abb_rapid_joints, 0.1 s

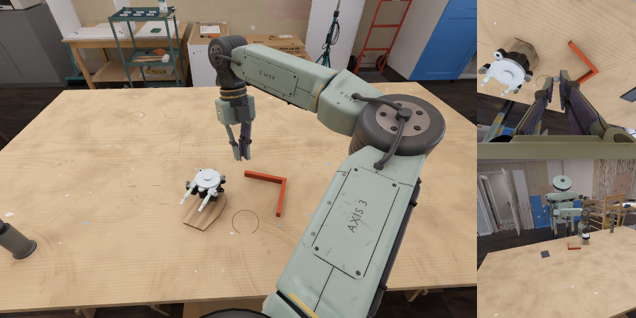R joints 47 108 -88 89 -66 107 20, 709 -28 136, -26 -10 -96, 41 -91 -1, 11. Torso joints 579. Base. Camera 239 -3 554, 73 -3 -68, -4 -100 0
MoveAbsJ [46.6,108.2,-88.5,89.2,-66.0,106.7,19.8], vmax, fine, tool0;
g_MoveTo 10.7;
Set_torso [579.1];
Set_base [0.0,0.0,0.0];

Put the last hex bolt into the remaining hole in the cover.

MoveAbsJ [45.5,107.8,-86.4,93.4,-70.7,107.2,2.7], vmax, fine, tool0;
g_MoveTo 0.0;
